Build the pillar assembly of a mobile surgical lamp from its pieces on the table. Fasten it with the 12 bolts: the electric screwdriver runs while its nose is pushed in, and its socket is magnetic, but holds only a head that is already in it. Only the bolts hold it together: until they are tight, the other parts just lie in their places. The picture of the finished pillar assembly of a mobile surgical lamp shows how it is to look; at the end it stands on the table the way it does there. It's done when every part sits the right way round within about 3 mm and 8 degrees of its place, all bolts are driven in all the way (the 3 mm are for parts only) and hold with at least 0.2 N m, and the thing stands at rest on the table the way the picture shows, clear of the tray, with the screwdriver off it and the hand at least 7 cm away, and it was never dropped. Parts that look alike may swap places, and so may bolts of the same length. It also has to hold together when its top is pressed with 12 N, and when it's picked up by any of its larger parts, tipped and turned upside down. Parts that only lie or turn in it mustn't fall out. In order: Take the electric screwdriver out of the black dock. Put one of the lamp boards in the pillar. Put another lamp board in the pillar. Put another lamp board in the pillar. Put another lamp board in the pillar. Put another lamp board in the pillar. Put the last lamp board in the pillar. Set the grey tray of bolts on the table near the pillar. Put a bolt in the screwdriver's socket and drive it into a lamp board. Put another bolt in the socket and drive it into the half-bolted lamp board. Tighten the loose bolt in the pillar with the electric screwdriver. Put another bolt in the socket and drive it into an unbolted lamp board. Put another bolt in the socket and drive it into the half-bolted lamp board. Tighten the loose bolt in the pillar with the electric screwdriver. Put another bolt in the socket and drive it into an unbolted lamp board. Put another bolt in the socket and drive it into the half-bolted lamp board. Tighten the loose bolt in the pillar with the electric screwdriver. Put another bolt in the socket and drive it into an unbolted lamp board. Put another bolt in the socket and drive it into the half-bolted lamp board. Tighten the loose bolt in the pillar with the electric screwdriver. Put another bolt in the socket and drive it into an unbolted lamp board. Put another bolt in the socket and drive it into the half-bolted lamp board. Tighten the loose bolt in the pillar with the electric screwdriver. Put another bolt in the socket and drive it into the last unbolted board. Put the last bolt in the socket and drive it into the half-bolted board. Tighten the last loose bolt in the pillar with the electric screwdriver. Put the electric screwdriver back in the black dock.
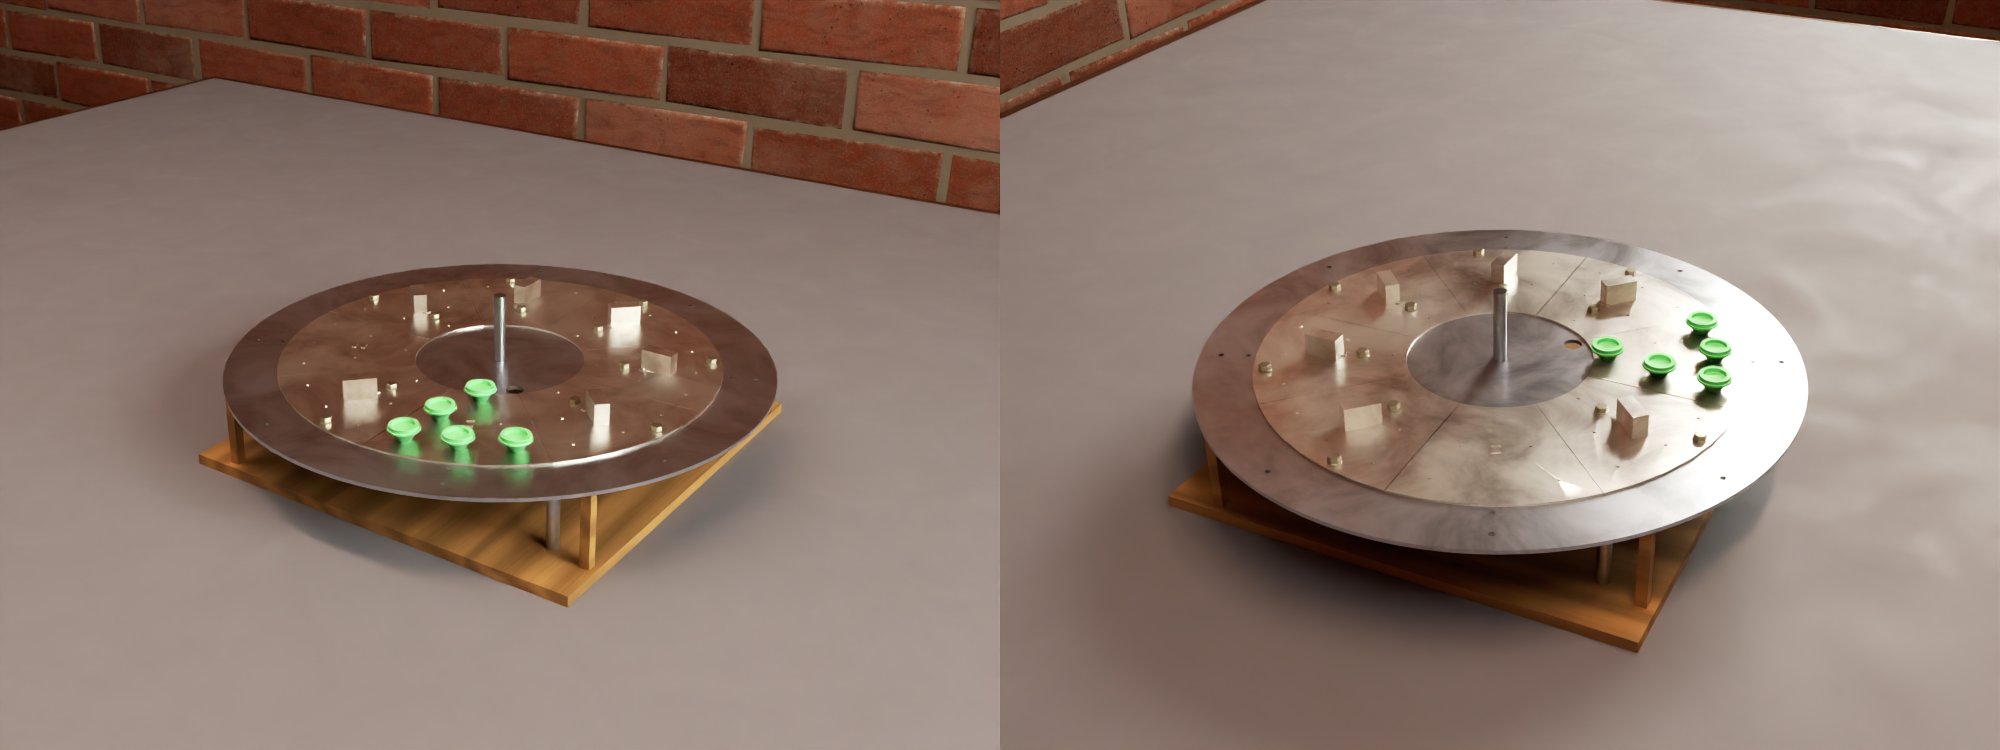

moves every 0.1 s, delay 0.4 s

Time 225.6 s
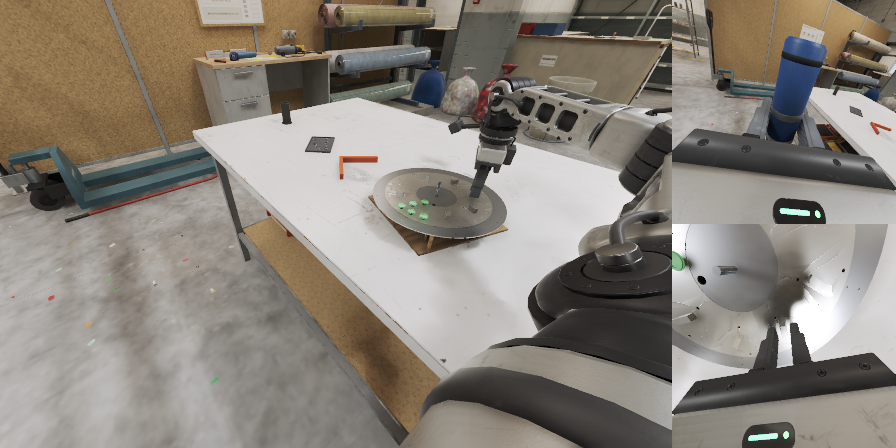C538 R584586387501600501545499589018e595534315 L383535286466501594594499534034e387528164 E460538

R484485505500536500540
R479488507499537501513
R476491507500537501500
R477492506500534500500
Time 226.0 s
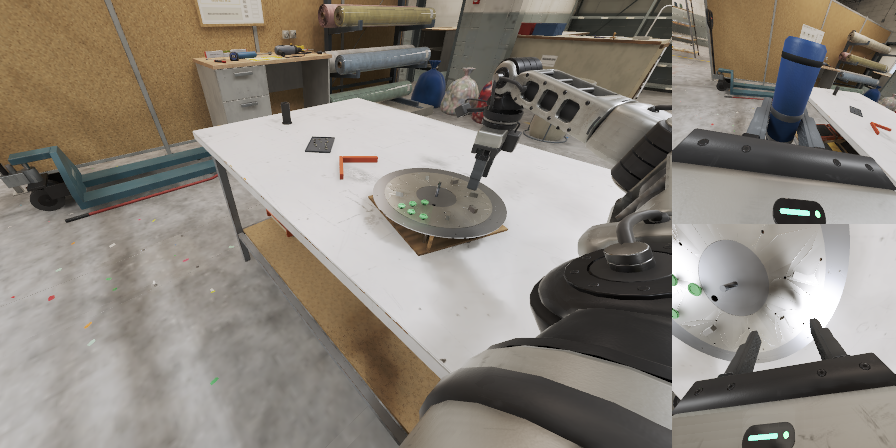C538 R582577387501600501573499569083e593535317 L383535286466501594594499534034e387528164 E460538

R481491505500529500500
R485493504500521500500
R490496503500514500500
R495498501500507500500
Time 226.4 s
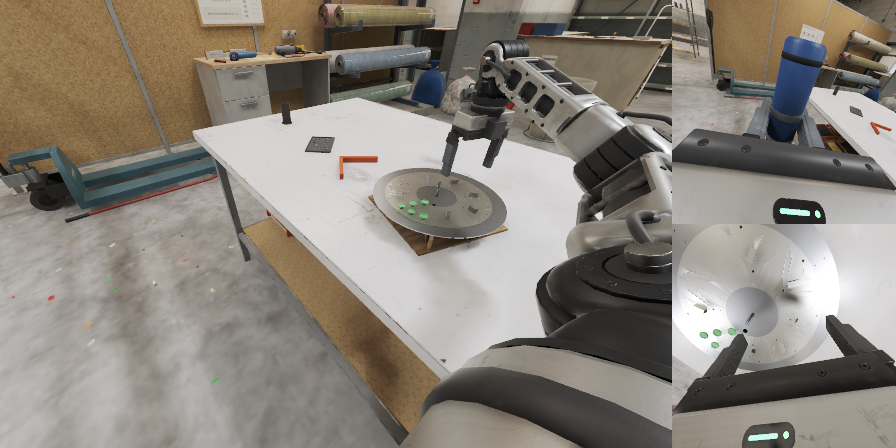C538 R573572390500600500598500522110e587539323 L383535286466501594594499534034e387528164 E460538

hold
R500500500
hold
hold
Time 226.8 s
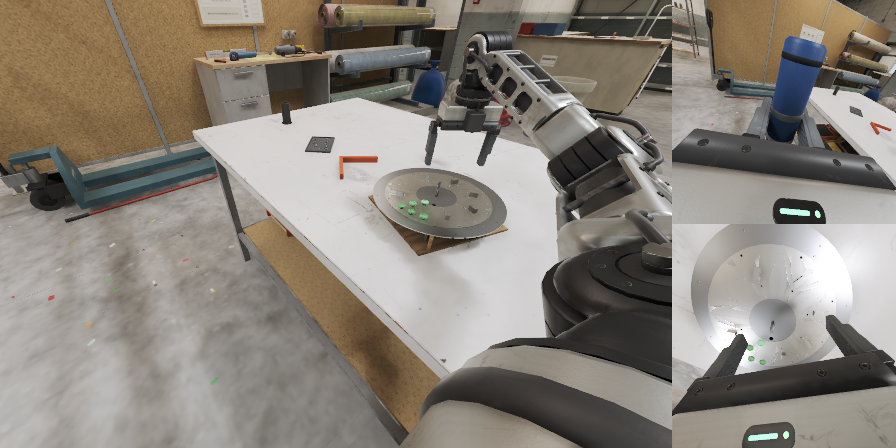C538 R568570392500600500600500493110e583540326 L383535286466501594594499534034e387528164 E460538

B501500500
B506500500
B514500499
R501501500 L500500501 B522500499
L500500502 B530500499
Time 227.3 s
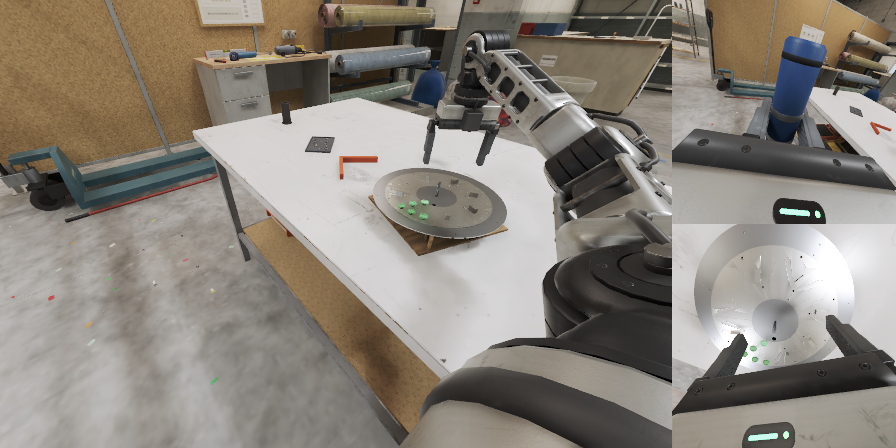C538 R568569392500600500600500493110e583541326 L383535286466501594594499534034e387528164 E460538

R501500500 B537500498
B544500498
R501500500 L500500502 B549500498
B555500497
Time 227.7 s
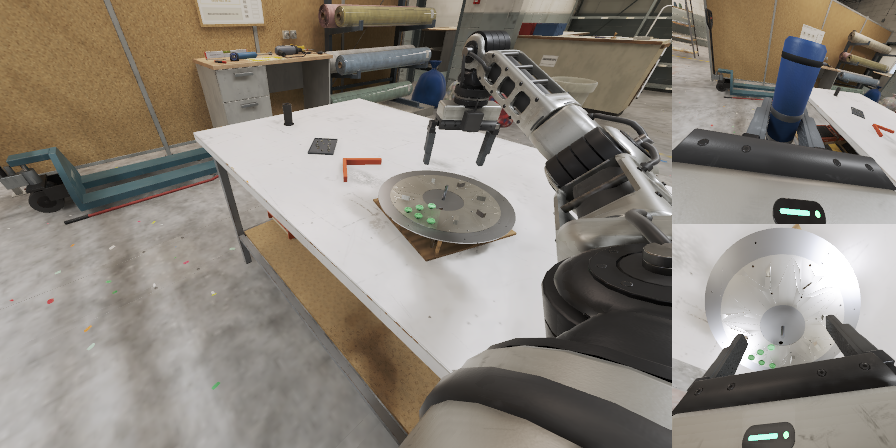C538 R568570392500600500600500493110e583541326 L383535286466500594594499534034e387528164 E460538

R501500500 B560500497
R501501500 L500500501500501500500 B564500497
B567500497
R501500500500501500500 L501499500 B570499496
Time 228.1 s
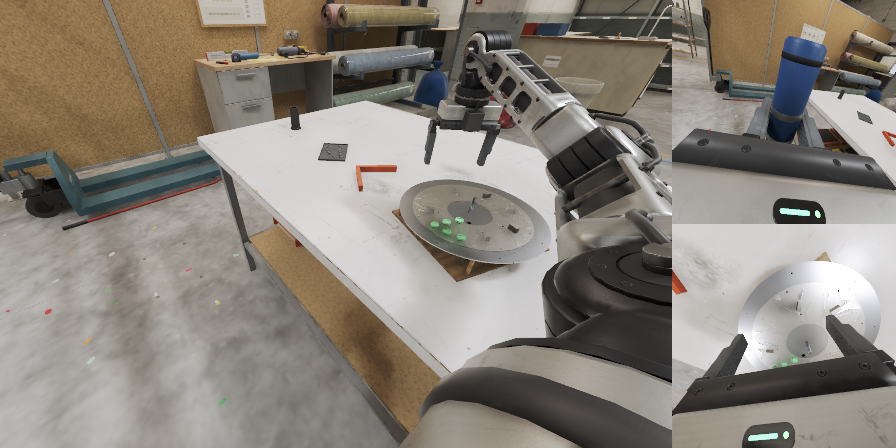C538 R568569392500600500600500493110e583540326 L383535287466500594594499534034e387527165 E460538

B572499496
B573500497
B573500497
L499500499 B573500497
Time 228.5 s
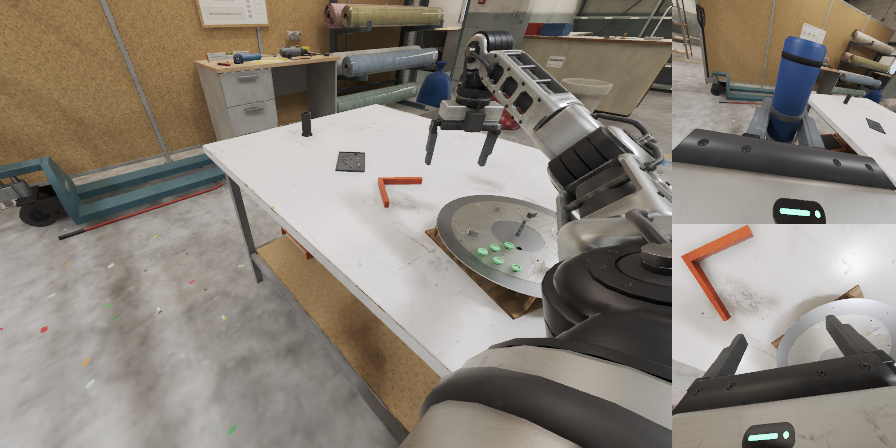C538 R569570391500600500600500492110e583540326 L383535287467500594594499533034e387527165 E460538

L500499500 B571500496
B568500497
B565500497
B561500497
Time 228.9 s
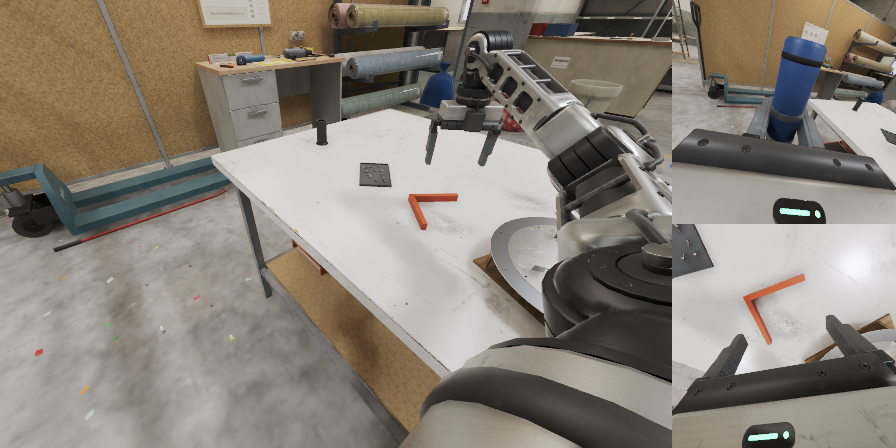C538 R569570391500600500600500492110e583540326 L383535287467500594594499533034e387527164 E460538

B556500497
B550499498
R500500500 B544499498
R499500500 B538500498
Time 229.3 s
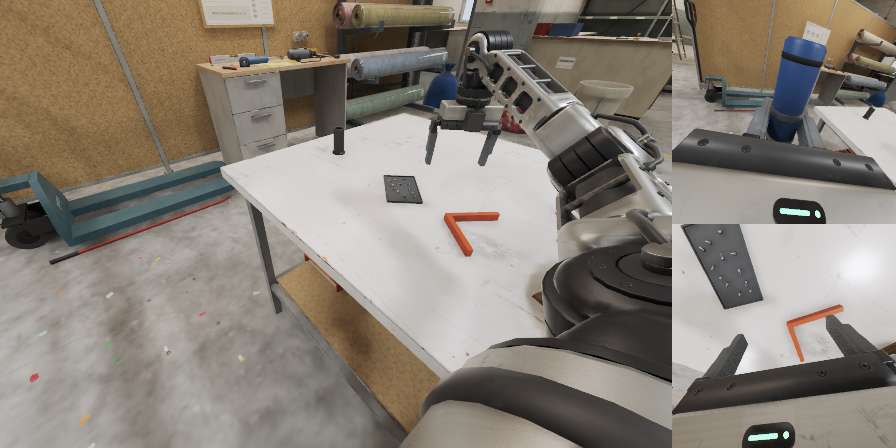C538 R569570391500600500600500492110e583540325 L383535287467501594594499533034e387527164 E460538

L500499498 B531500498
R499499499500499500500 L499499498500499500500 B524500499
L500499498 B516500499
R499500500 B508500500
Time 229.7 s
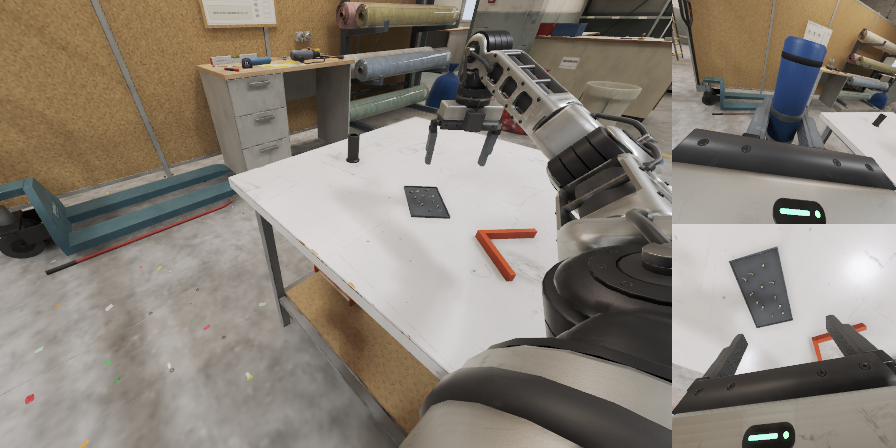C538 R568570391500600500600500492110e583540326 L383535287467501594594499533034e387527164 E460538

R499499500 L500499498
hold
hold
hold
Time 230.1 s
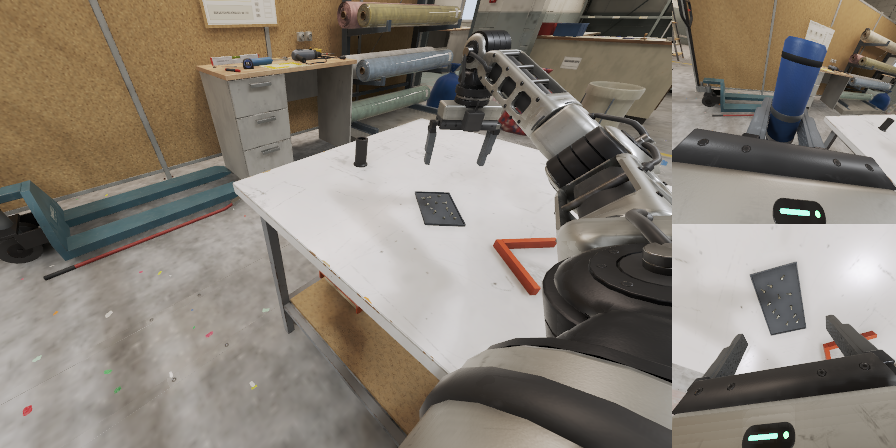C538 R568570391500600500600500493110e583540326 L383535286466501594594499534034e387528164 E460538

hold
hold
hold
hold
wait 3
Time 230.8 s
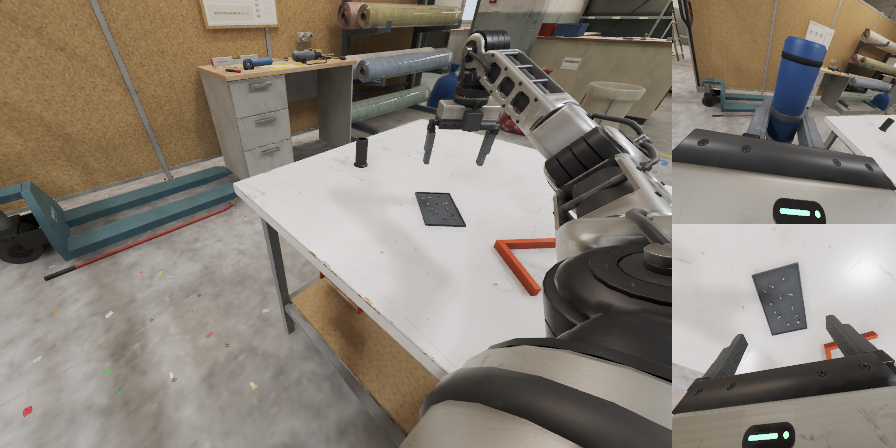C538 R568570392500600500600500493110e583540326 L382535286466501594594499534034e387528164 E460538

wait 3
R500502500
R500507500
R500515500
R499524500
R499532500
R499537500
R500539500
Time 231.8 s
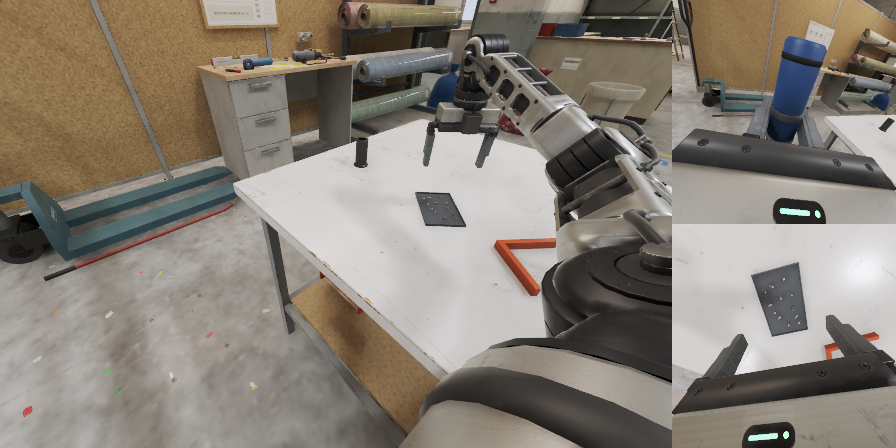C538 R568573392500600500600500493110e584541325 L382535286466501594594499534034e387528164 E460538

R500537499
R500532499
R499525500
R499518500
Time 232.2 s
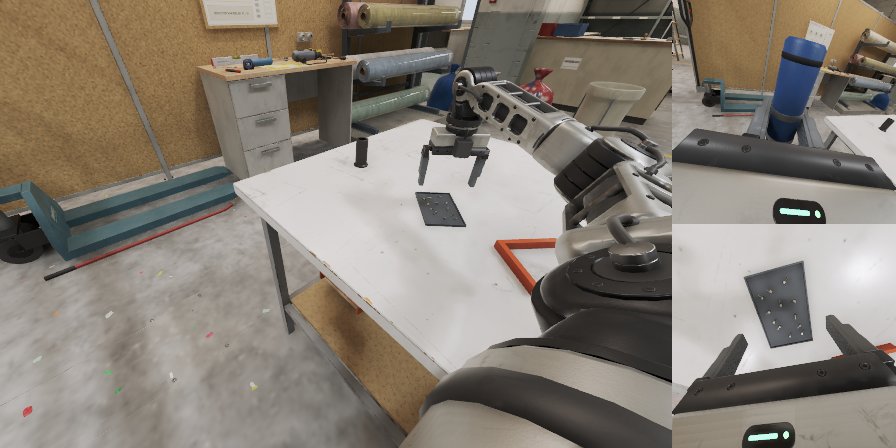C538 R567588392500600500600500493110e586543323 L382535286466501594594499534034e387528164 E460538

R500512500
R500507500
R500504501
hold
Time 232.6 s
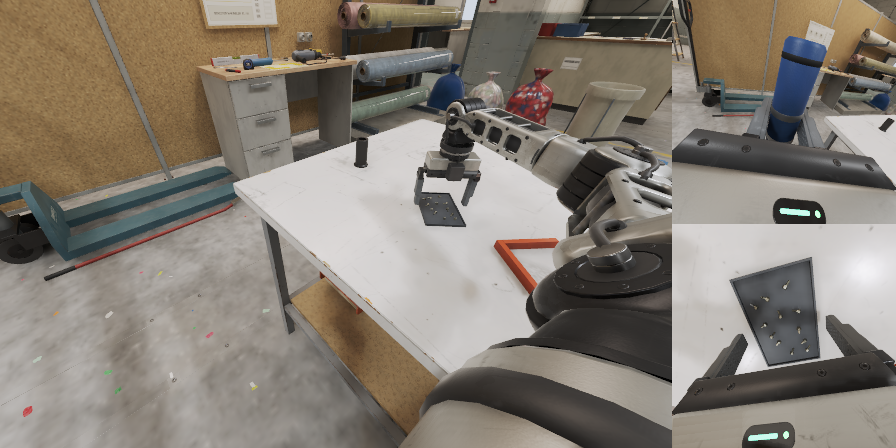C538 R567599391500600500600500493110e587545322 L382535286466501594594499534034e387528164 E460538

R500500500
R500500500500500500460
R500500500500500500460
R500500500500500500460
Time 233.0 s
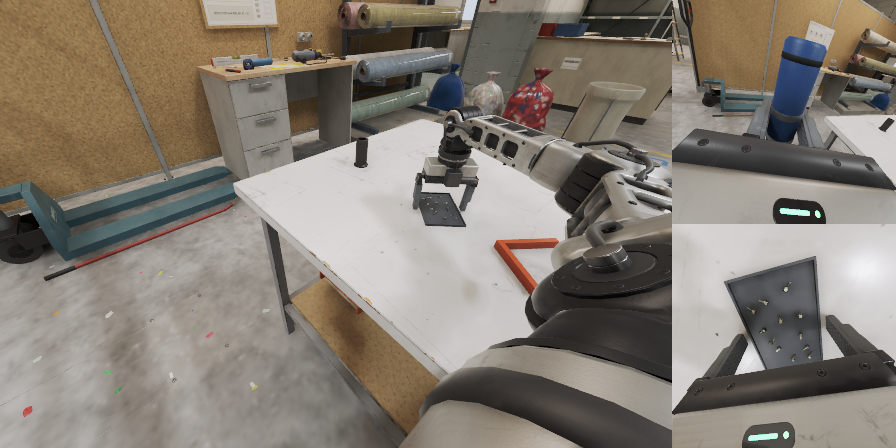C538 R567601392500600500600500493110e587546322 L382535286466501594594499534034e387528164 E460538

R500500500500500500490
R500500500500500500490
R500500500500500500490
hold
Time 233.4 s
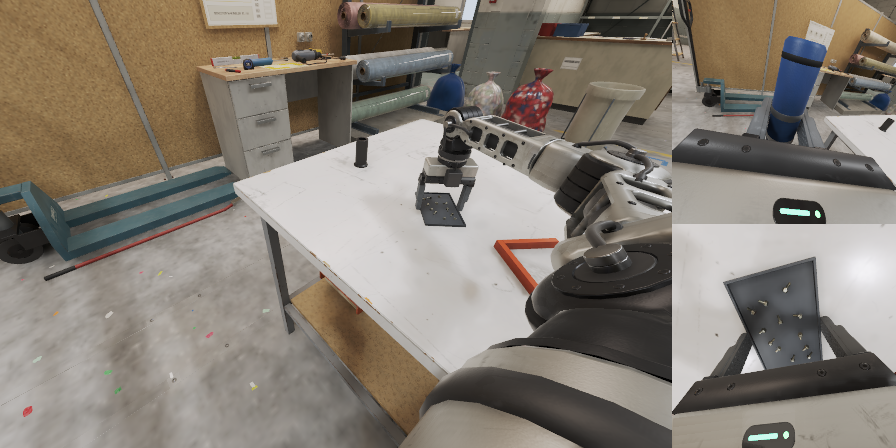C538 R567601392500600500600500493096e587546322 L382535286466501594594499534034e387528164 E460538

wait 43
R500499500
R500497500
R500494500500498500500
R500489500500495500500
R500481500501491500500
R501472500501488500500
R501469500500484501500
R500470500500481501500
R499472500500480500500
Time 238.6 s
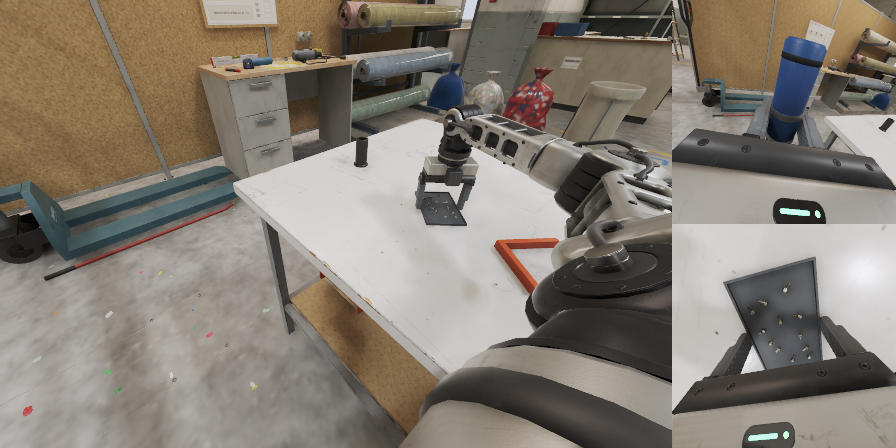C538 R567599391500600499600500498096e587545322 L382535286466501594594499534034e387528164 E460538

R500471500500480500500
R500471499500480500500
R498473498501480500500
R494477496501480500500
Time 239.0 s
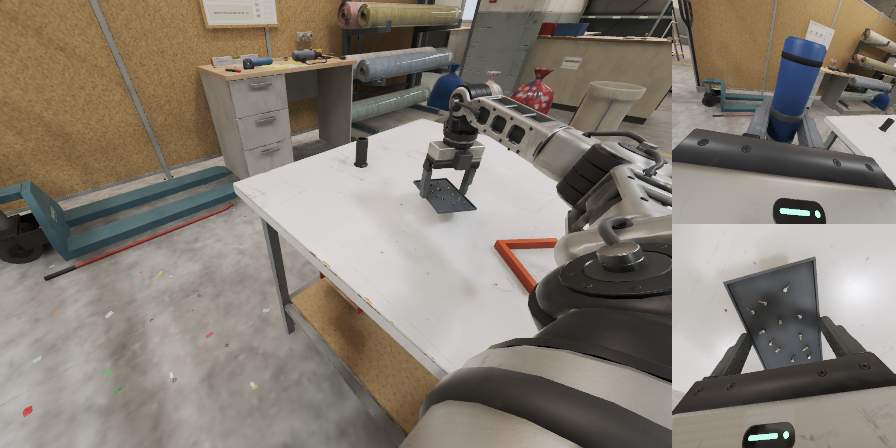C538 R567588392500600500597500523096e586543323 L382535286466501594594499534034e387528164 E460538

R488482493500480500500
R483488490500480500500
R479493488500479500500
R478495487500479500500
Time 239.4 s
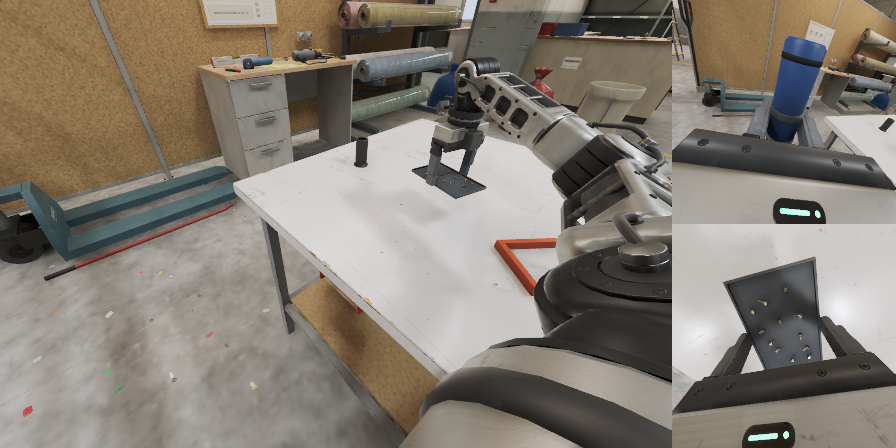C538 R567578391500600500586500551096e585541324 L382535286466501594594499534034e387528164 E460538

R476496486500480500500
R476496486500480500500
R477496485500480500500
R477496486500480501500
